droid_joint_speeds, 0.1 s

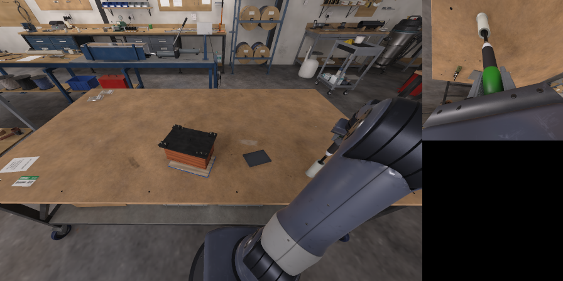R joints 47 27 77 3 47 -6, 453 -411 262, 37 -33 -87, 68 74 0, 35. Torso joints 430. Base. Head 0 45. Camera 22 152 698, 70 0 -71, 0 -100 0

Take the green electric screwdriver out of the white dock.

[-0.03, -0.09, -0.26, -0.01, 0.36, 0.01, 1.00, 0.000, 0.000, 0.000, 0.00, 0.00, 0.00]
